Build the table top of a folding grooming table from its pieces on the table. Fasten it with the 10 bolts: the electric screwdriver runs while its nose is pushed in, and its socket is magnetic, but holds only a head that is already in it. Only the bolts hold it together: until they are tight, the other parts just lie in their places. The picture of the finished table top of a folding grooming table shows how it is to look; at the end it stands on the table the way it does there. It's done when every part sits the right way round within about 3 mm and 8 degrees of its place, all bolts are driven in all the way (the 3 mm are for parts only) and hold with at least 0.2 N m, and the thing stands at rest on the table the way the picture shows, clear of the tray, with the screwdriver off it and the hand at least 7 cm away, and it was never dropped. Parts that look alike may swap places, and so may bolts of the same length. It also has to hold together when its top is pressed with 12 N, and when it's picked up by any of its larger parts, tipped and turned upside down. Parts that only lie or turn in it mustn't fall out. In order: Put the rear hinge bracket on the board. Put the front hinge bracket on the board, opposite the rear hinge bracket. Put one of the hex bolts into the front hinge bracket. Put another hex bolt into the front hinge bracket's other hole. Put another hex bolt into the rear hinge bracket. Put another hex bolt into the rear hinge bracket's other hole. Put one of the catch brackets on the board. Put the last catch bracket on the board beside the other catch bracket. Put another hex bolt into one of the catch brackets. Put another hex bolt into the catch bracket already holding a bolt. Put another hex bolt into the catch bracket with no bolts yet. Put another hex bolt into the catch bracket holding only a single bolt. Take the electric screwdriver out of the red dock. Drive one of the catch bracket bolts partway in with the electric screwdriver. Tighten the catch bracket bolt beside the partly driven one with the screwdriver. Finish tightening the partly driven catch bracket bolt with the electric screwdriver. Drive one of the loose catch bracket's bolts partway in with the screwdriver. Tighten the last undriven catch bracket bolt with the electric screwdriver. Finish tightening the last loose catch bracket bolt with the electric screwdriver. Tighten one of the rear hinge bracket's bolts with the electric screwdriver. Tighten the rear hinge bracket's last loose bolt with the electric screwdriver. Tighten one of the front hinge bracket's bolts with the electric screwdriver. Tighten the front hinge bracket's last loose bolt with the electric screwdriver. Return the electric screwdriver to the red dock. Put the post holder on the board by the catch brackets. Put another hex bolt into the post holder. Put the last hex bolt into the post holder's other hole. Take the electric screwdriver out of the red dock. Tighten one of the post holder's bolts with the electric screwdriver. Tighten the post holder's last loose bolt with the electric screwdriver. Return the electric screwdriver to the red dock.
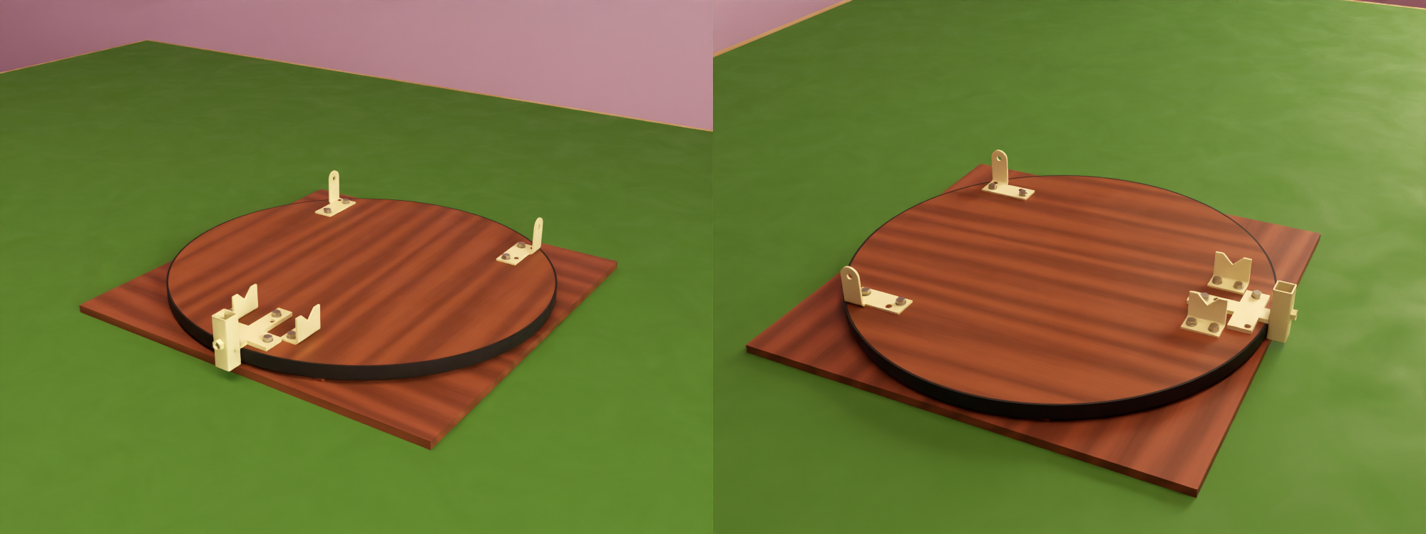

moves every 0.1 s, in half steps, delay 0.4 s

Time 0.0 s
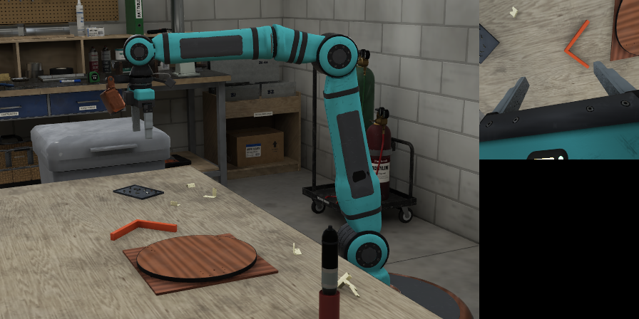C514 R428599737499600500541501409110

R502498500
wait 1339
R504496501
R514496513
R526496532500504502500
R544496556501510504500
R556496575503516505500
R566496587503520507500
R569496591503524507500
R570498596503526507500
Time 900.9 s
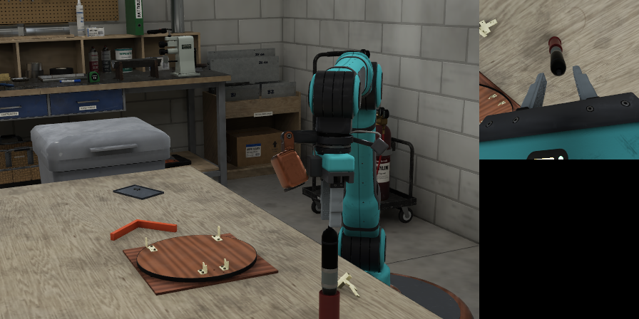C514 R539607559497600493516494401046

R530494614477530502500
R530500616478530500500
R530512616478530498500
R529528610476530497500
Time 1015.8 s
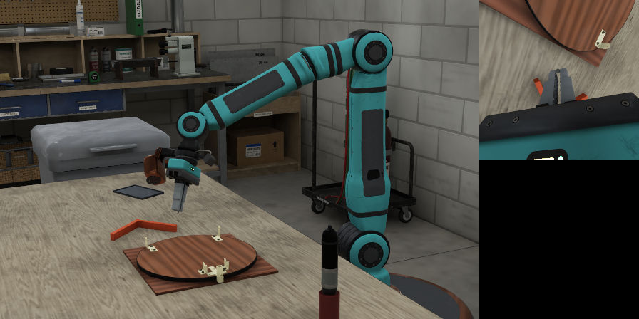C514 R453646707482588457462453420006

R542498390504526472500
R543500388504526472500
R545500389505526475500
R545500387507524475500
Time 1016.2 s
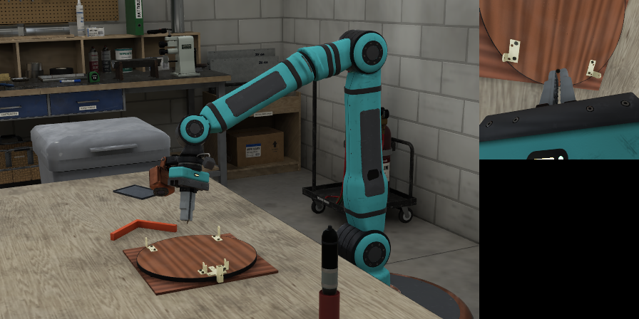C514 R462646682493592462438466430006

R543502388507524475500
R540504392507522477500
R537514407504520480500
R529528428503516484500
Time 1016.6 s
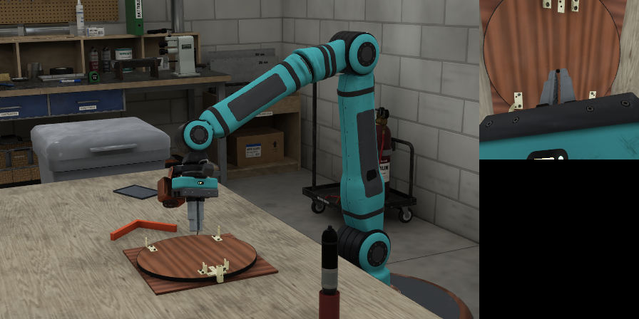C514 R470647661503594465422480441006

R519538455502512488500
R509542475502506492500
R504530491
R500516498
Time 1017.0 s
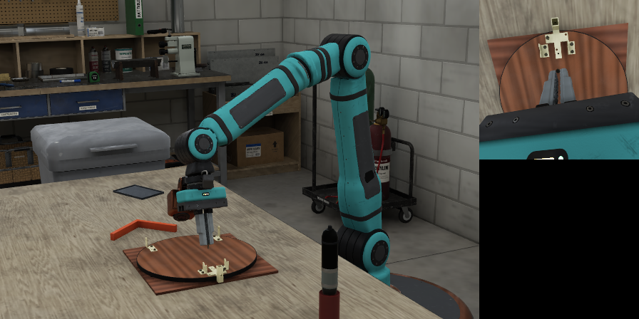C514 R478649642511594468412494452006

hold
hold
hold
R502498502500502500500
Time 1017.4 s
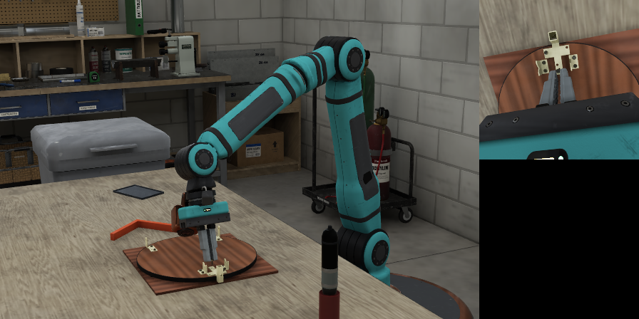C514 R479656637514594469410498456006

hold
hold
hold
hold
hold
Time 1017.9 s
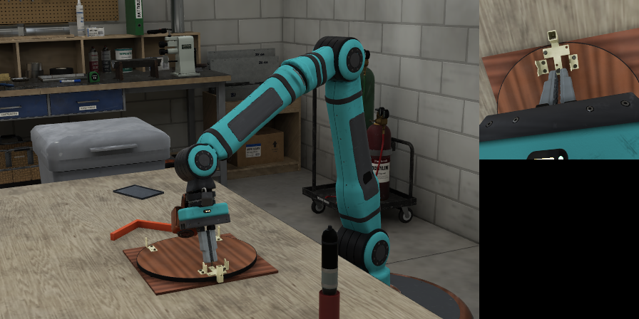C514 R479656637514594469410498456006

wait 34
R500498500500494498500
R500502500500486498500
R498504498500486498500
R498502500
R500502500
hold
R502502502
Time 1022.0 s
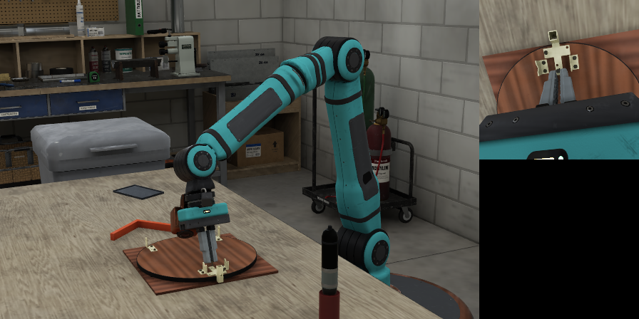C514 R479656637515594469411499454006

R500502502
hold
hold
hold
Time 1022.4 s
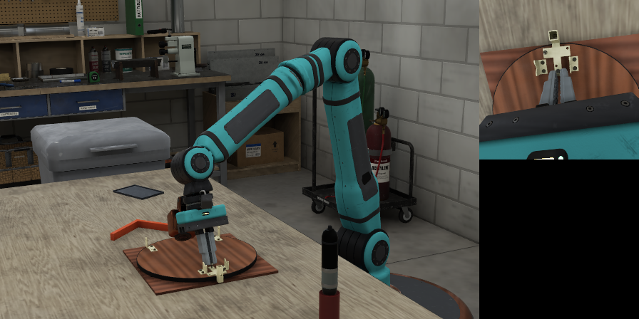C514 R479657637517594470413500450006

hold
hold
hold
hold
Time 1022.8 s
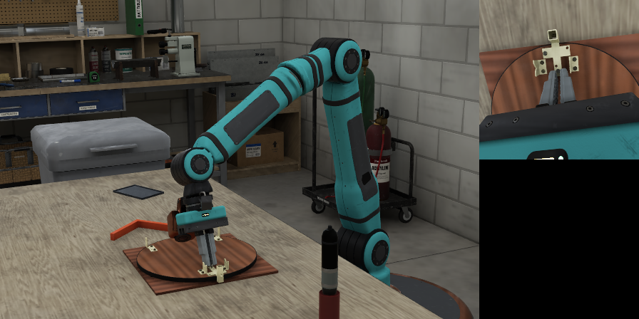C514 R479658637517594470413500450006

hold
hold
hold
hold
hold
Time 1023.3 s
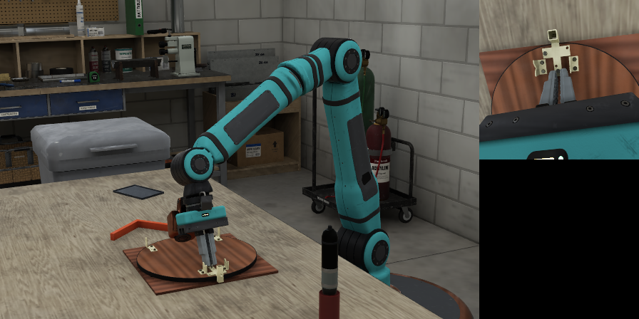C514 R479658637517594470413500450006

hold
hold
hold
hold
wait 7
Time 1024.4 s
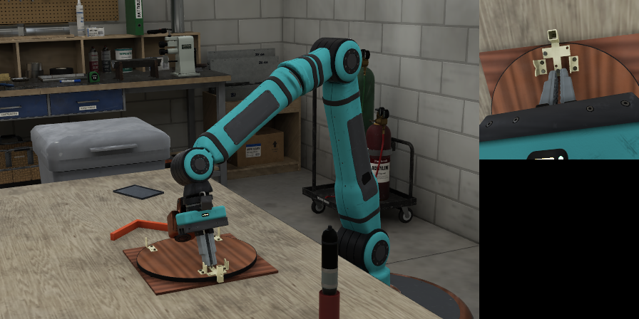C514 R479658637517594470413500450006

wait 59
R502496502500500500504
hold
R502486500
R505466497500498502500
R510440490499494504500
R516416481499486506500
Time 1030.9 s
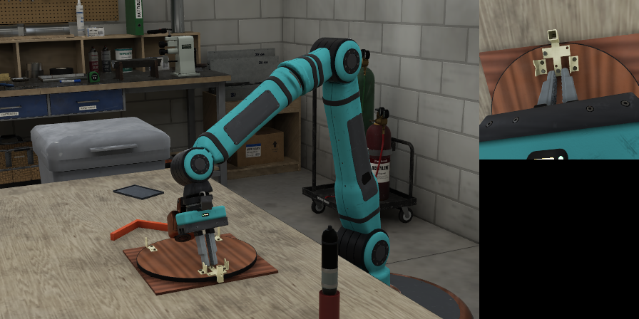C514 R479658637517594470413500450010

R524400472500480508500
R529392467502474511500
R534390464502470513500
R532390464502468513500
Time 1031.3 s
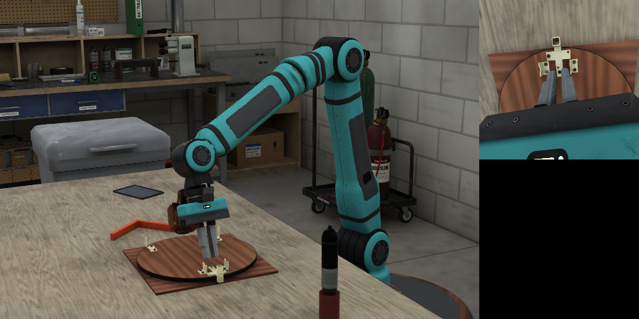C514 R480651635516594471415499448010

R532390462502468513500
R535394460504466513500
R542402453504466513500
R551410441504464511500
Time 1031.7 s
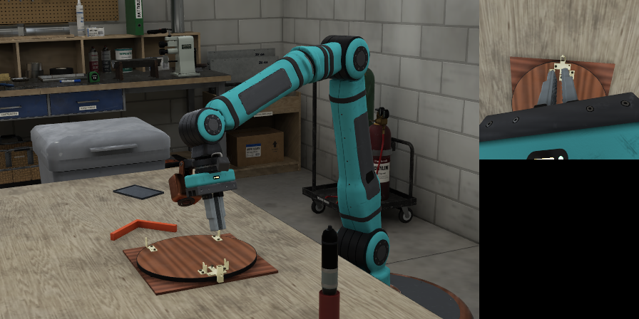C514 R485631629514596474425493434010

R559422430504464511500
R565438421504462511500
R568456418504462509500
R568472414504462509500
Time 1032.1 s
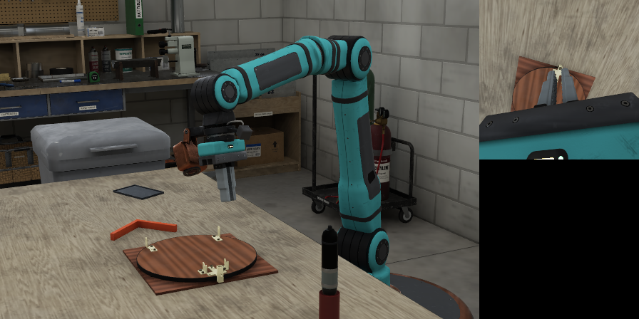C514 R491614622511597479439490421010

R569486410504464509536
R572492406504464509500
R574496407505464507500
R574498407507464507500
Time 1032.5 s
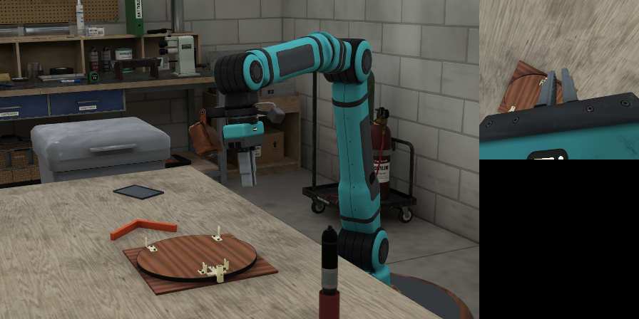C514 R504602605508599486464489407010

R574500407507466507500
R574502405505466505500
R574502407505468505500
R571504412505470503500
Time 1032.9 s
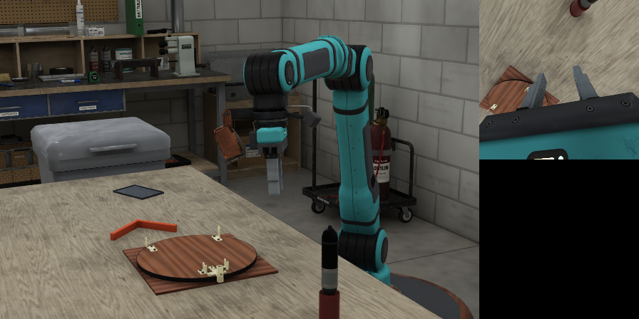C514 R515601589505599490484491402046

R562512427505474503500
R546530446504478503500
R529542467502484502500
R513544486500490500500
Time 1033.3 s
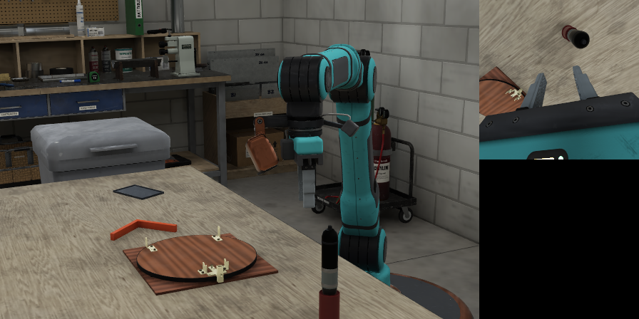C514 R531601569501600496509496401046

R507532497
R502516502500498500500
hold
hold
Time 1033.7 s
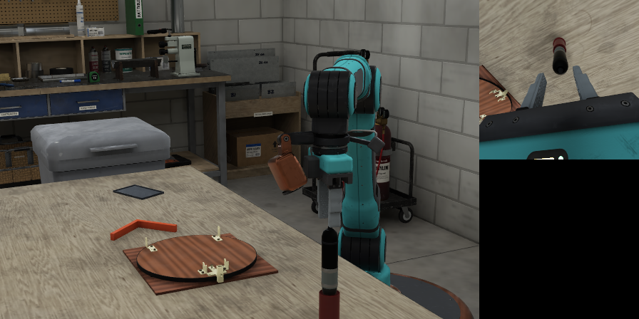C514 R538607559500600499522499402046

hold
hold
hold
hold
hold
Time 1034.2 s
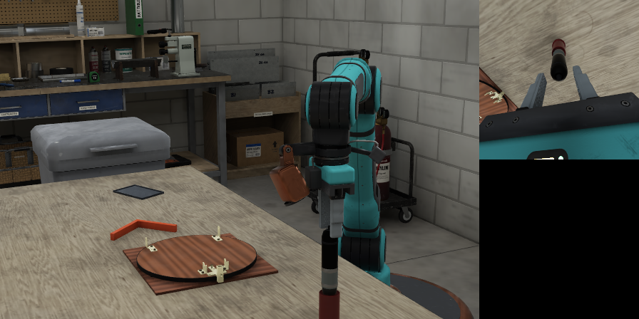C514 R539611558500600500524500403046

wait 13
R502506502
R502528502
R502550502
R502560502
R502558500
R502546502500500500500
R501532504
R501514504
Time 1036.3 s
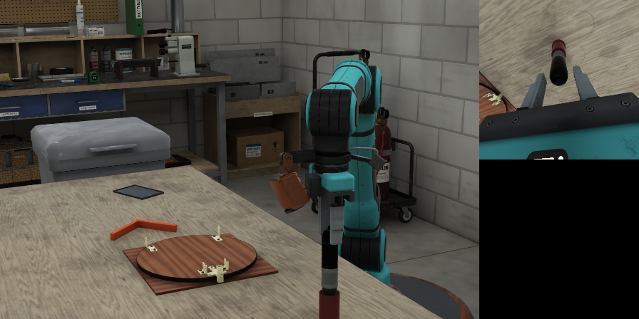C514 R539615558500600499524499403046

R501504504
hold
R500496502500500500460
R500496502500500500460
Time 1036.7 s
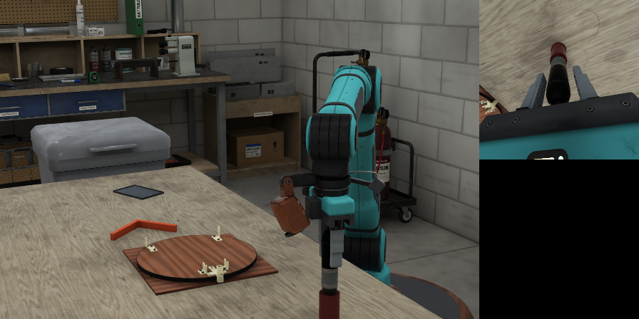C514 R539625558500600500524500403046

R502496502500500500460
R502498502500500500490
R502498502500500500490
R502498502498500500490
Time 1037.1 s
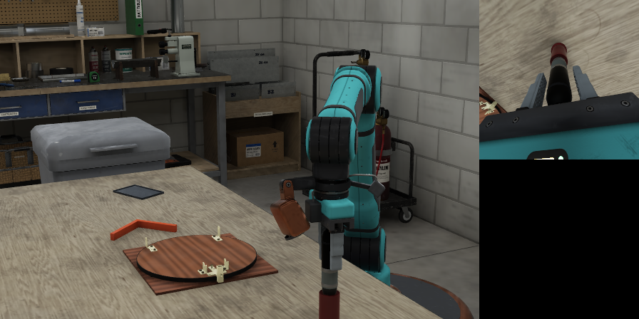C514 R539627558500600500524500403046

hold
hold
hold
hold
hold
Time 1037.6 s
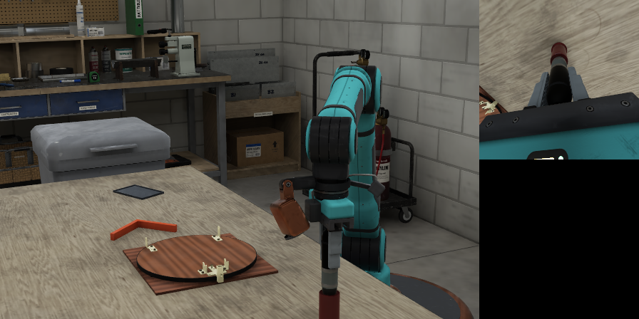C514 R539627559500600500524500403031

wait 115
R502482500
R500460502
R500428502
R499402504
R502394502500500500500
R502398500
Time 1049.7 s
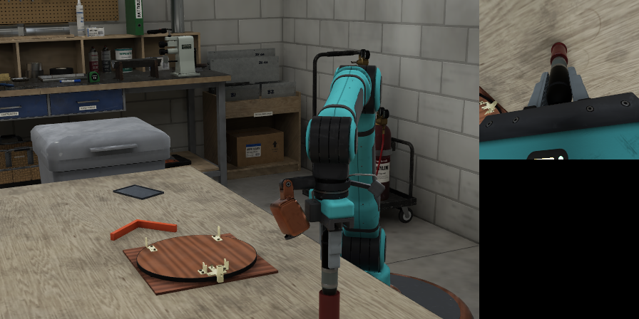C514 R539627558500600500524500403031

R500410502
R497422504
R483440523
R466458548
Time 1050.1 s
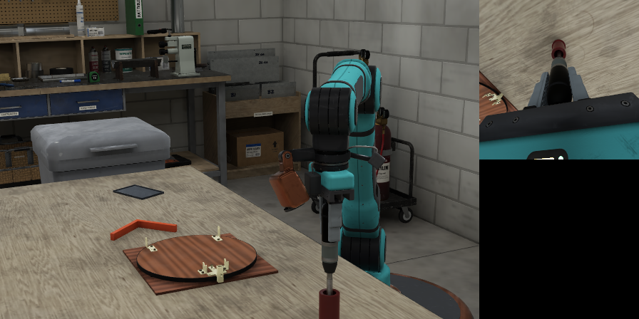C514 R539611558500600499524499403031

R449472573
R439482590
R436492595
R432498596
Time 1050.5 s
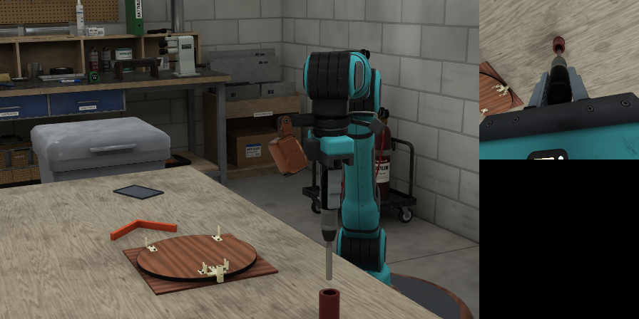C514 R538598558500600500524500403031

R432498596
R431498598
R432494603500500502500
R432494605
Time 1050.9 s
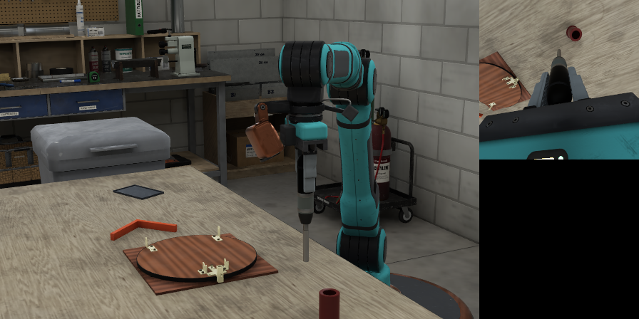C514 R529594572501600500524499403031

R432494605
R430500602
R429508598
R430518596
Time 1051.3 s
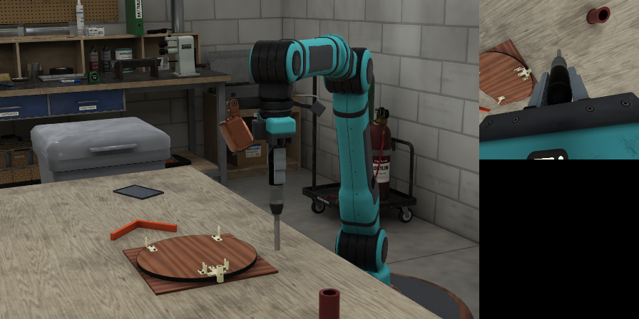C514 R514595592500600499524499403031

R438536587500500502500
R447552579
R461562563
R470562547
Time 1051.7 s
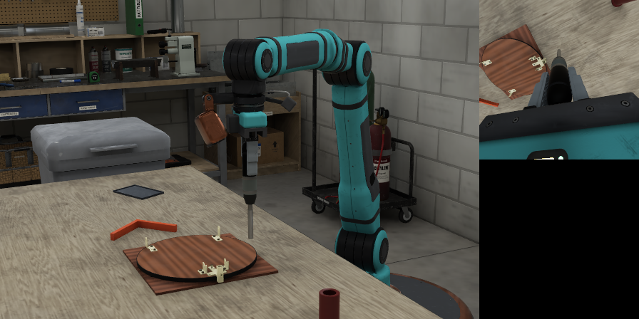C514 R501596611500600499524499403031

R480554531
R486544520
R494526511
hold
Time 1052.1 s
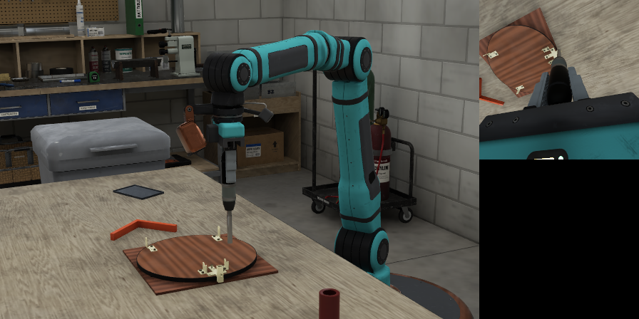C514 R490605626500600499524499403031

hold
hold
hold
hold
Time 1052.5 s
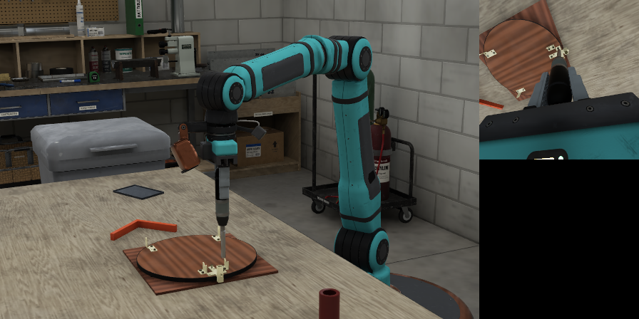C514 R487615630499600499524500403031

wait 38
R501498504
R503502507
R503504507
R503506505
R502506502
R502506502
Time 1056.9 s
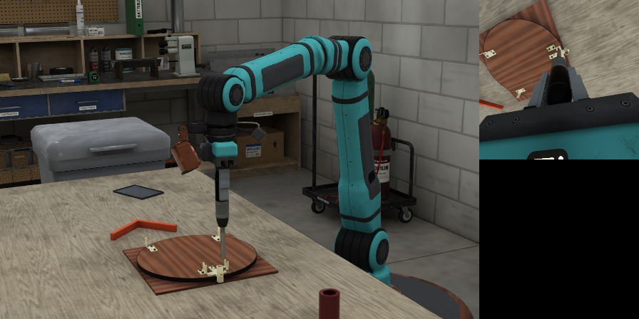C514 R487615630499600499524500403031

R500506502
R500506502
R500506502
R502506502
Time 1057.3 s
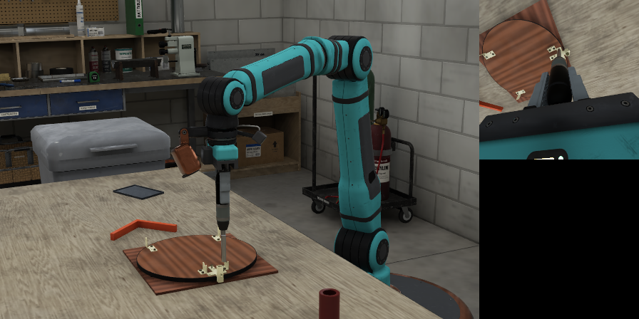C514 R487617630499600499524500403031

R501504504
R501504504
R499504504
R500504502
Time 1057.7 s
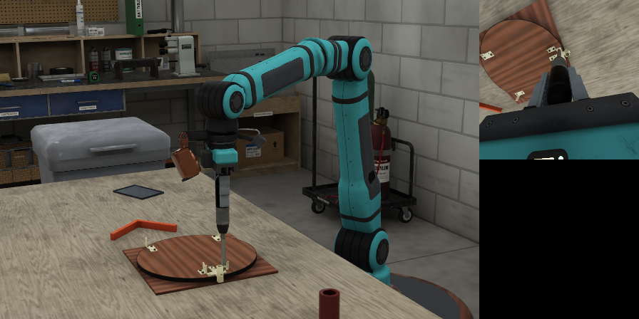C514 R487619630499600499524500403031

R500504502
R502502502
R500502502
R500504502
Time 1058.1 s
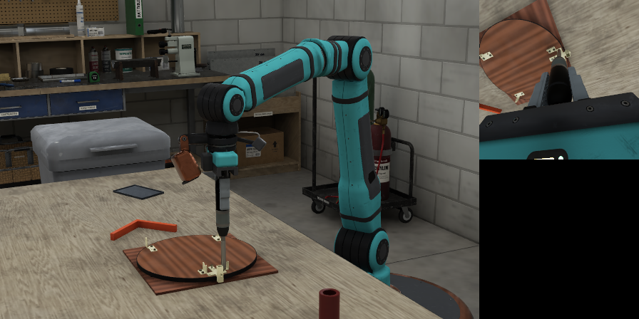C514 R487621631499600499524500403031

R500506502
R500508502
R500508502
R500508502
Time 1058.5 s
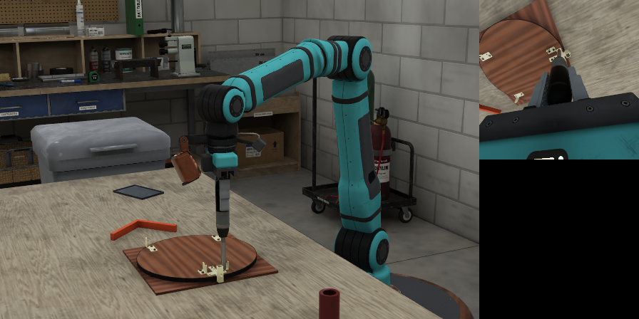C514 R487621630499600499524499403031

R502506502
R502506502
hold
hold
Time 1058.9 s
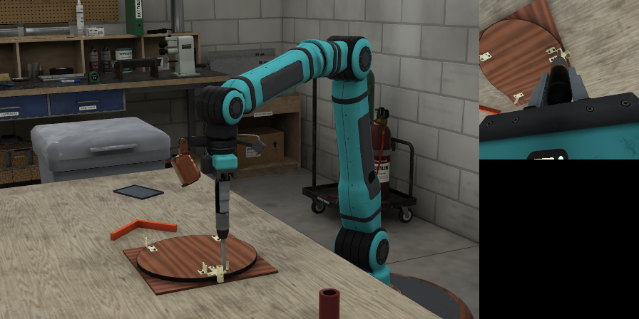C514 R487622630500600499524499403031

hold
hold
hold
R500506502
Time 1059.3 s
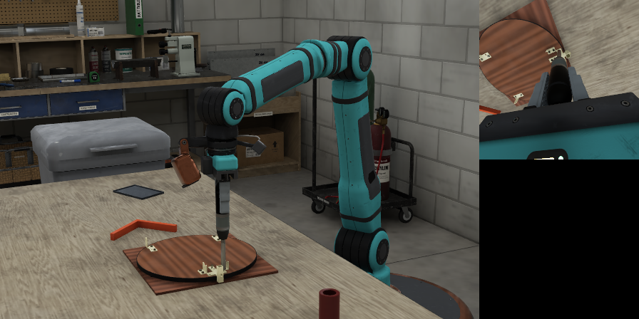C514 R487622630499600499524499403031

hold
hold
hold
R502504502
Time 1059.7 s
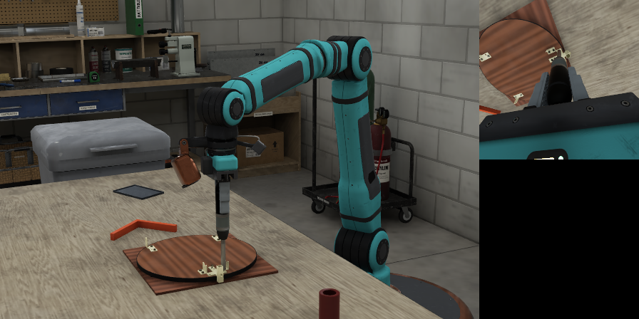C514 R487623630499600499524500403031

hold
hold
hold
hold
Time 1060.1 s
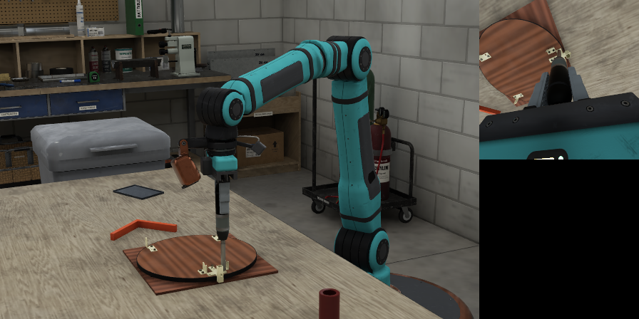C514 R487623630500600499524500403031

R500506500
hold
hold
R500504502
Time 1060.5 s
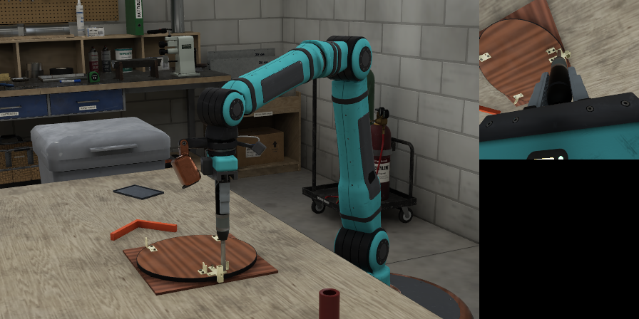C514 R487623630499600499524500403031

hold
hold
R500506502
hold
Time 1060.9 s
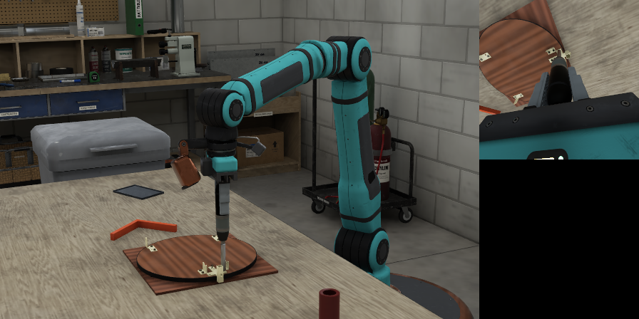C514 R487623630500600500524500403031

hold
R502504502
hold
hold
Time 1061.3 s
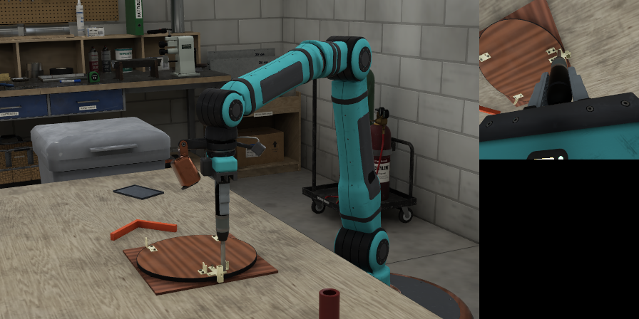C514 R487623630500600500524500403031

hold
hold
hold
hold
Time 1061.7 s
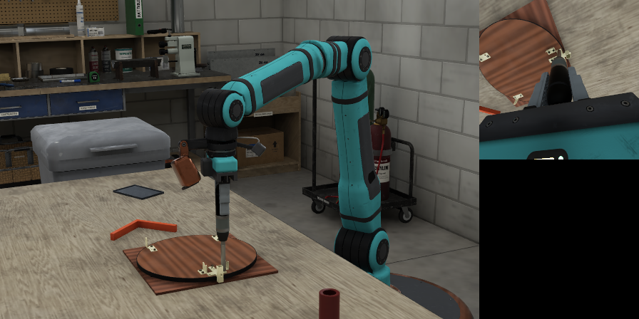C514 R487623630499600500524500403031

hold
hold
hold
hold
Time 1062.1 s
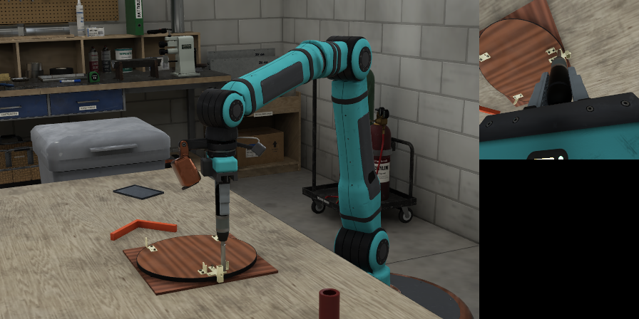C514 R487623630499600500524500403031

hold
hold
hold
hold
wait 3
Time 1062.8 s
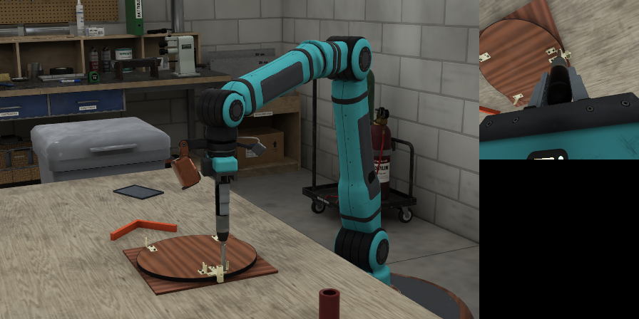C514 R487623630499600500524500403031

hold
hold
hold
hold
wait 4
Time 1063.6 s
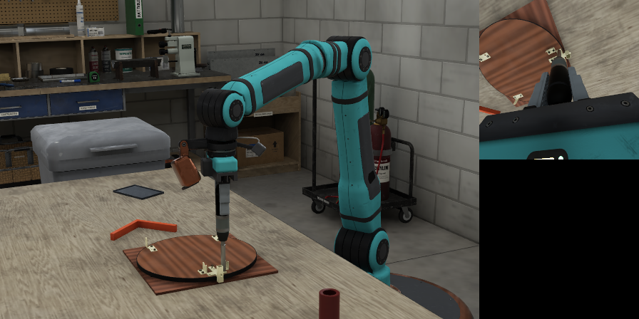C514 R487623630499600500524500403031

hold
hold
hold
hold
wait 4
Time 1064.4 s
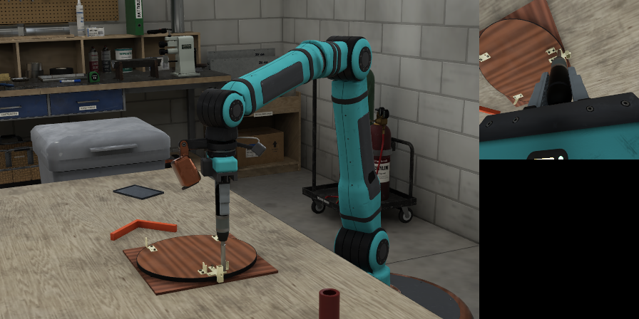C514 R487623630499600500524500403031

hold
hold
hold
hold
hold
